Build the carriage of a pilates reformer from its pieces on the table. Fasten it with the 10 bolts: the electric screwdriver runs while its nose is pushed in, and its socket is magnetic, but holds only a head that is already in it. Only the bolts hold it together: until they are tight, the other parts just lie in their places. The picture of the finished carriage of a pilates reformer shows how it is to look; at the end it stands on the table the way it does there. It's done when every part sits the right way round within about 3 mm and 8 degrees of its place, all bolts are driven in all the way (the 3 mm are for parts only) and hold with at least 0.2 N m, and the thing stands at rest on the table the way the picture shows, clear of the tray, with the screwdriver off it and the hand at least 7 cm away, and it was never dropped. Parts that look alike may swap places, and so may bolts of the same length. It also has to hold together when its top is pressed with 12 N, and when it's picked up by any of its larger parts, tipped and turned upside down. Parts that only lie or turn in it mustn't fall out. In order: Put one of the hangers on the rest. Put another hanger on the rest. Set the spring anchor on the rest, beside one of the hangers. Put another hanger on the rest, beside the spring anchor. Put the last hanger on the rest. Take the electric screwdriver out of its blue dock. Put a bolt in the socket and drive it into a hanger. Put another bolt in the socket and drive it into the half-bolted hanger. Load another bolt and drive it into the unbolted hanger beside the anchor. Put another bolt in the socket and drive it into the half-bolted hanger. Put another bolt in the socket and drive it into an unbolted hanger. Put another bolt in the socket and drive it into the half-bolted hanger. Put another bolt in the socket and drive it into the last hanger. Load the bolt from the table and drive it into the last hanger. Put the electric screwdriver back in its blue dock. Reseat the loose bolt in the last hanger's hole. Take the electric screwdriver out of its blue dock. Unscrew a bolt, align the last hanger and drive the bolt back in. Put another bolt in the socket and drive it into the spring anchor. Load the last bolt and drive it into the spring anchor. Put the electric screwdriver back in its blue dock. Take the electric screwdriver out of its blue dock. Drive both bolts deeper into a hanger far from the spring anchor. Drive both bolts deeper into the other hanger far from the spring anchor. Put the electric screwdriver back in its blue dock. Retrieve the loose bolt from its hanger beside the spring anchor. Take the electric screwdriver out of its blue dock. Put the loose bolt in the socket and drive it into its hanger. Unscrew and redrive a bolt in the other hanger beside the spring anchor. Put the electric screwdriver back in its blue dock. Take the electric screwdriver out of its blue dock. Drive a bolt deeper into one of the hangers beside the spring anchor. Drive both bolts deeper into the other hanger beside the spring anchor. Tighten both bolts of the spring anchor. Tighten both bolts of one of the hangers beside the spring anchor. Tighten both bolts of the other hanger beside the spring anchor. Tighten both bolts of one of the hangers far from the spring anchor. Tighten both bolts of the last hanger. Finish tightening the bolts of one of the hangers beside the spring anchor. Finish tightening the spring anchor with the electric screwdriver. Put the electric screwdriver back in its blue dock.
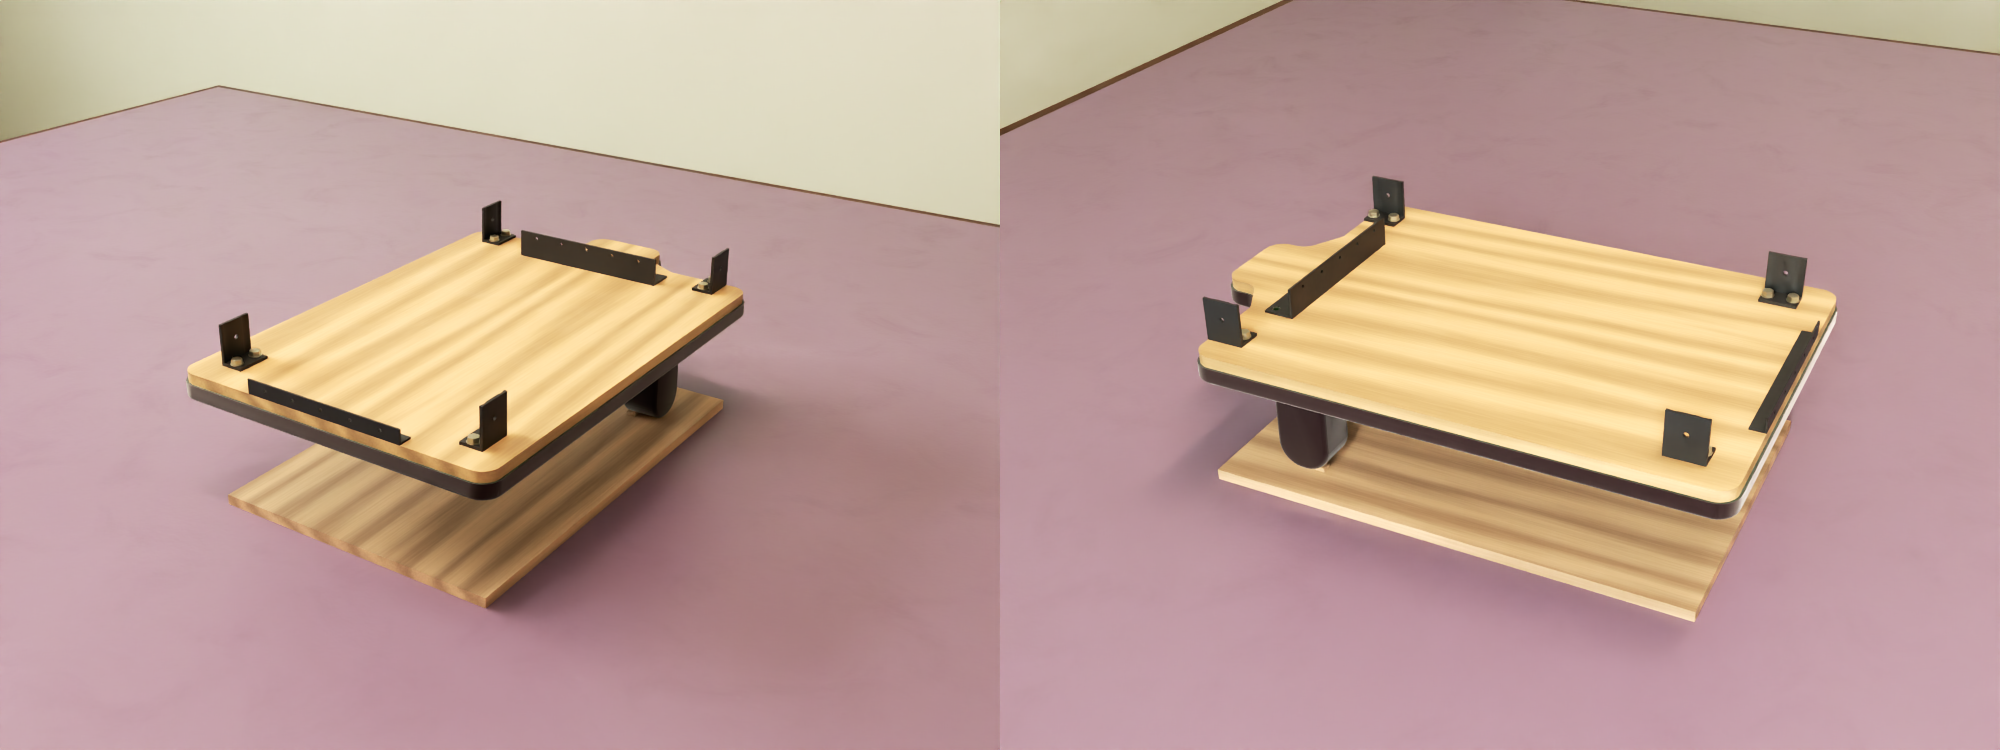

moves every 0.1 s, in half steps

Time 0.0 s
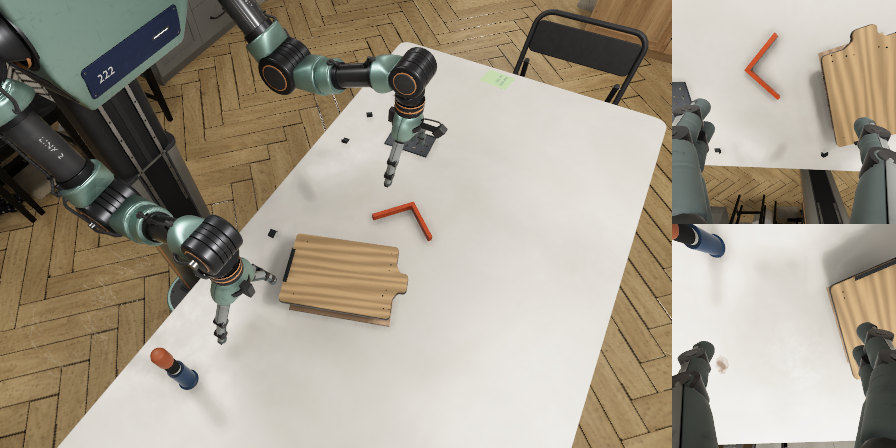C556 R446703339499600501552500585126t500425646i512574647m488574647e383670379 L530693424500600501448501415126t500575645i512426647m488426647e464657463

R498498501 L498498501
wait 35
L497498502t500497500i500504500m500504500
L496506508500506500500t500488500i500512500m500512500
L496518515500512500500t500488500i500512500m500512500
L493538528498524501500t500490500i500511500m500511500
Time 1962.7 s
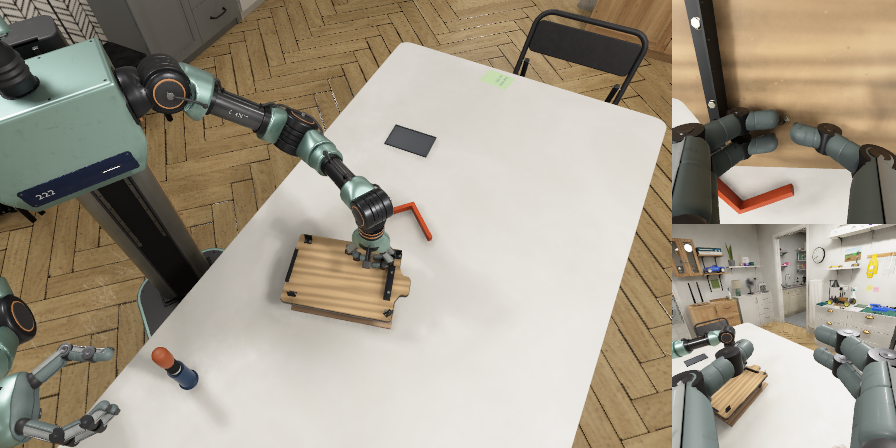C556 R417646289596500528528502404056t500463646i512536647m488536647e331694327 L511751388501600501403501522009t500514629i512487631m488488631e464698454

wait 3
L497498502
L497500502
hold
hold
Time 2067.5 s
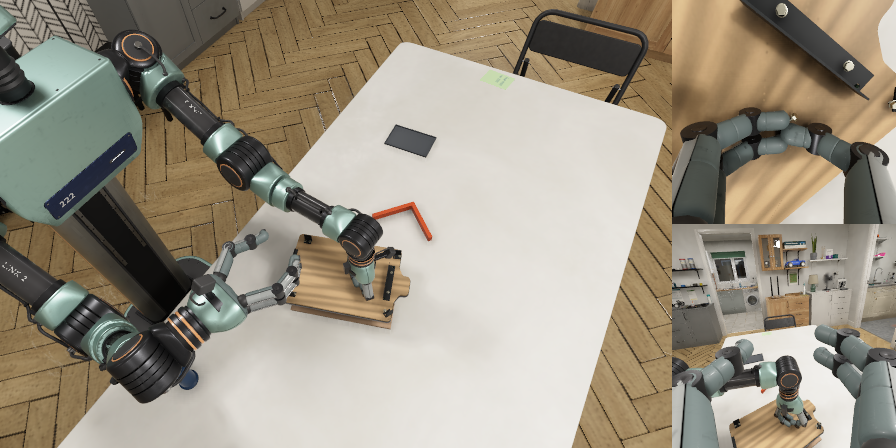C556 R471646336569500572572502431056t500463646i512536647m488536647e377694327 L505752373499600501533501406000t500505628i512497630m488497629e439687419

L497488502t500497499m500502499
L497482502t500499500i500501499m500501500
L497476502i500501500
L498470501
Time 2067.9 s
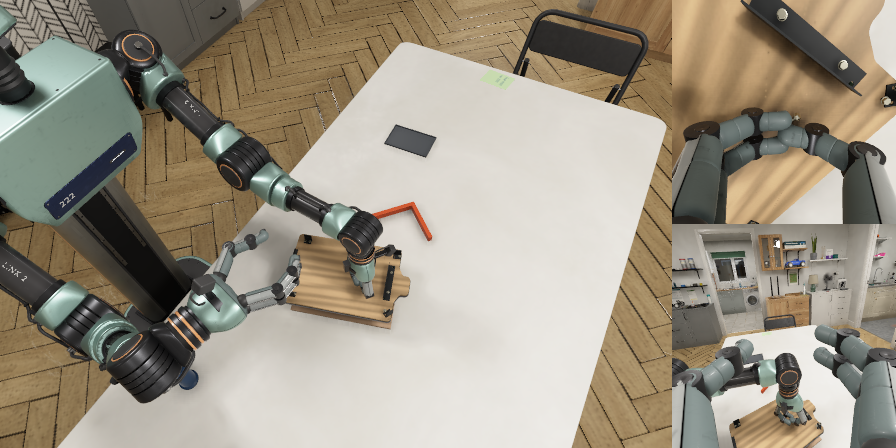C556 R471646336569500572572502431056t500463646i512536647m488536647e377694327 L505749373500600501533501406000t500504627i512498630m488497629e439687419

L498468501
L498466501
L497474502i500500499m500501500
L497486502
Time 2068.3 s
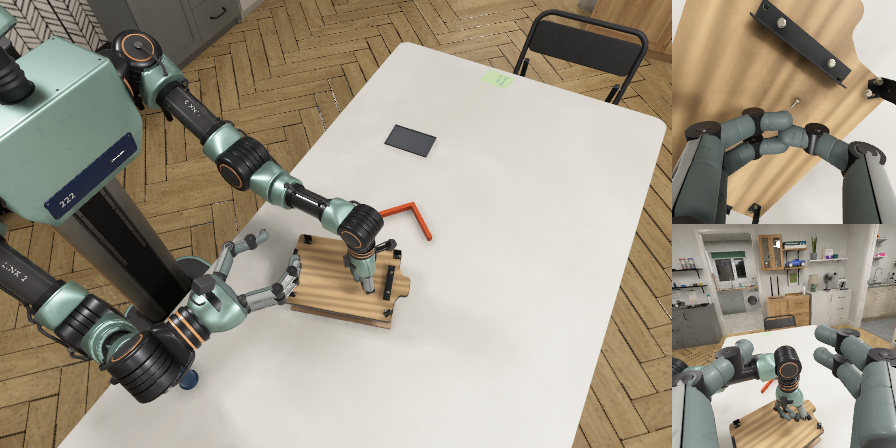C556 R471646336569500572572502431056t500463646i512536647m488536647e377694327 L505744373500600501533501406000t500504628i512498630m488497630e439687419

Lt500499500
Li500501500m500502499
hold
hold
Li500499500m500501500
Li500499500
hold
Lm500501499
Li500501500
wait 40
Lt500502500i500497500m500499500
Lt500507501i500492501m500494501
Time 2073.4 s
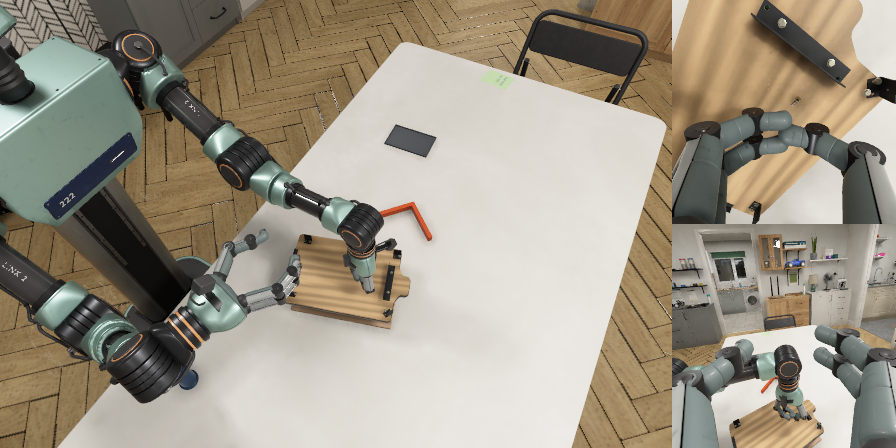C556 R471646336569500572572502431056t500463646i512536647m488536647e377694327 L505743373500600501533501406000t500505628i512497630m488497630e439687419

Lt500510502i500489501m500490501
Lt500509501i500491501
Lm500494500
Lt500502500
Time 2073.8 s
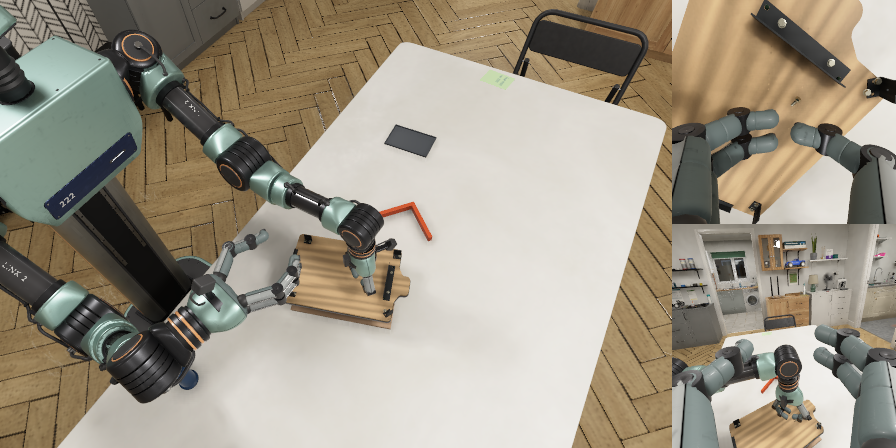C556 R471646336569500572572502431056t500463646i512536647m488536647e377694327 L505743373500600501533501406011t500515630i512487631m488487631e439687419

hold
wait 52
L490492503501498502500
L482484506503494500500
L473476507504492502500
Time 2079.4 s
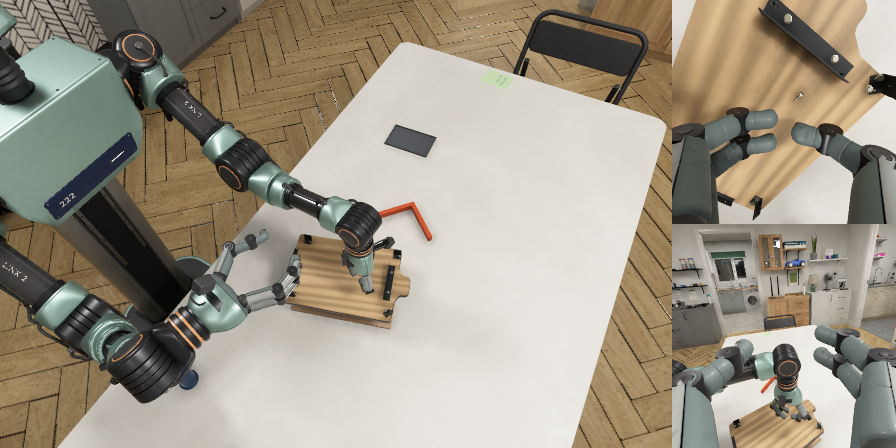C556 R471646336569500572572502431056t500463646i512536647m488536647e377694327 L503742374499600502536502407011t500515630i512487631m488487631e438688419

L469472508504490502500
L470472507504490502500
L475480506504492502500
L485488503
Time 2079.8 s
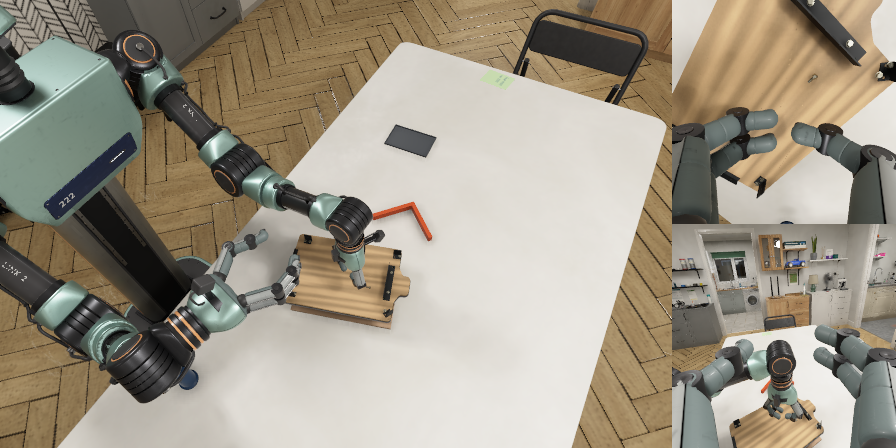C556 R471646336569500573572502431056t500463646i512536647m488536647e377694327 L498737375498600505541505409011t500515630i512487631m488487631e435692419

hold
hold
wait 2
B501500500
B508500500
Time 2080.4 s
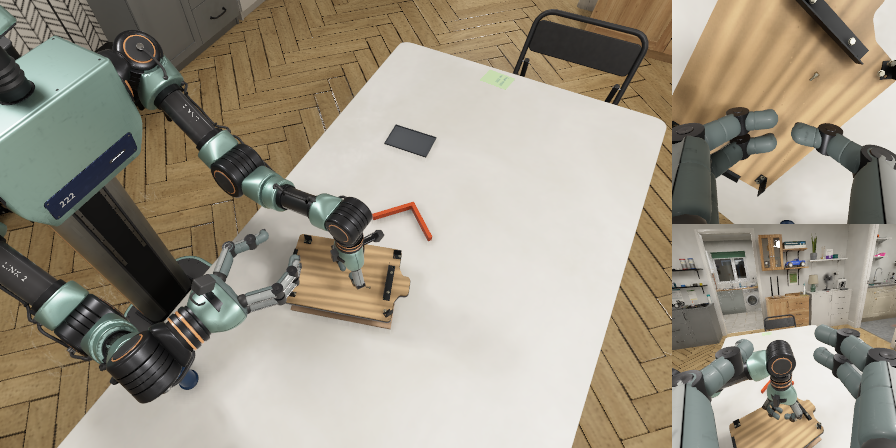C556 R471646336569500572572502431056t500463646i512536647m488536647e377694327 L498737375497600505541506409011t500515630i512487631m488487631e435692418

B519500500
B527500500
L506504498 B526500500
B516500500
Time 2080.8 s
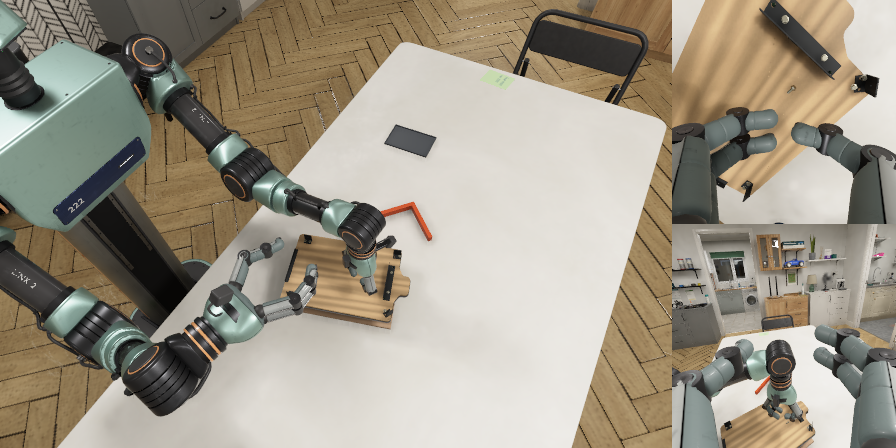C556 R479647331569500572572502431056t500463646i512536647m488536647e385694322 L506737370497600505541506409011t500515630i512487631m488487631e443691414

hold
hold
hold
hold
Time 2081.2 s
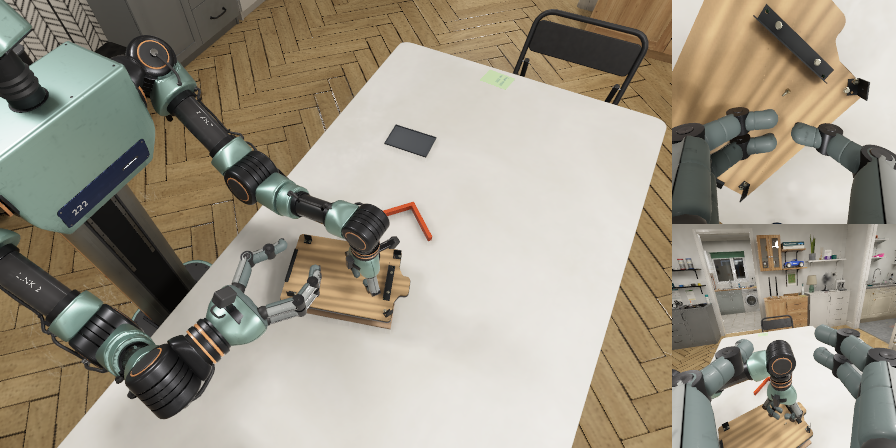C556 R478645332569500573573501431056t500463646i512536647m488536647e385694322 L505736370498600505541505409011t500515630i512487631m488487631e443693413

hold
hold
hold
hold
